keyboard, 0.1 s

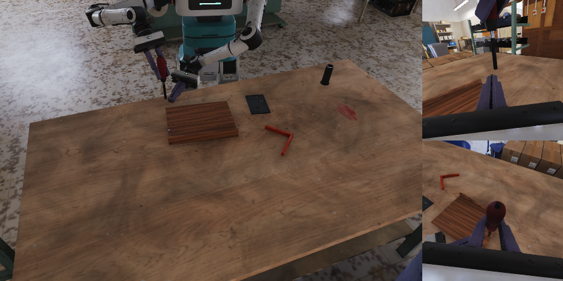R -194 671 1059, 40 72 -57, -82 0 -57, 29. L -175 815 1087, -40 16 -90, -92 -4 39, 3. Base. Camera 1693, 0 70 71, 100 0 0

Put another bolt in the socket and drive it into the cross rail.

R> x28 L> a7 f3 s3 k1 z3
